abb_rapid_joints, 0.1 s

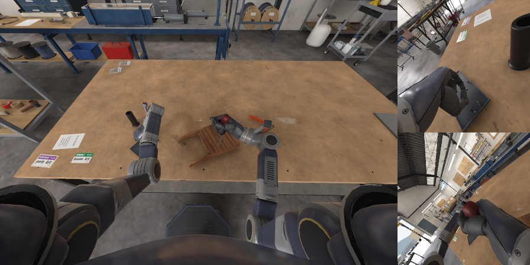R joints 0 4 12 99 90 -78 11, 428 -40 282, -23 97 3, 97 23 6, 0, tips 35 65 102, 20 39 67, 6 37 67, -10 32 63, -22 31 60. L joints -5 41 11 46 -42 -101 121, 530 324 25, 8 6 -99, 56 -83 -1, 0, tips 18 -41 105, 19 -54 107, 7 -45 63, -10 -43 56, -22 -42 51. Torso joints 608. Base. Head 0 55. Camera 106 0 699, 57 0 -82, 0 -100 0
T_ROB_R: MoveAbsJ [0.0,4.3,11.9,99.0,89.6,-77.7,10.8], vmax, fine, tool0;
T_ROB_R: g_MoveTo 0.0;
T_ROB_R: Set_thumb [34.9,65.4,101.7];
T_ROB_R: Set_index [19.8,38.8,67.4];
T_ROB_R: Set_middle [5.8,37.1,67.4];
T_ROB_R: Set_ring [-9.6,32.4,63.3];
T_ROB_R: Set_little [-21.9,31.2,60.2];
T_ROB_L: MoveAbsJ [-4.7,41.0,10.7,45.9,-41.7,-100.8,120.7], vmax, fine, tool0;
T_ROB_L: g_MoveTo 0.0;
T_ROB_L: Set_thumb [17.8,-40.6,105.3];
T_ROB_L: Set_index [19.3,-53.6,107.0];
T_ROB_L: Set_middle [6.7,-44.6,62.8];
T_ROB_L: Set_ring [-10.1,-42.6,55.7];
T_ROB_L: Set_little [-21.9,-41.9,51.1];
Set_torso [608.3];
Set_base [0.0,0.0,0.0];
Set_head [-0.1,54.9];

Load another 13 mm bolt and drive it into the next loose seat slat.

T_ROB_R: MoveAbsJ [0.0,4.4,11.9,99.2,89.3,-77.8,10.9], vmax, fine, tool0;
T_ROB_R: Set_thumb [34.5,68.4,99.9];
T_ROB_R: Set_index [20.8,45.8,55.4];
T_ROB_R: Set_middle [6.3,43.1,58.3];
T_ROB_R: Set_ring [-10.9,41.4,55.2];
T_ROB_R: Set_little [-21.9,40.2,48.2];
T_ROB_L: MoveAbsJ [-4.9,37.6,8.8,53.4,-41.8,-100.4,112.6], vmax, fine, tool0;
T_ROB_L: Set_thumb [18.0,-43.9,103.8];
T_ROB_L: Set_index [20.0,-49.7,104.8];
T_ROB_L: Set_middle [6.7,-44.6,62.7];
T_ROB_L: Set_ring [-10.6,-42.0,55.9];
T_ROB_L: Set_little [-21.2,-41.0,51.8];
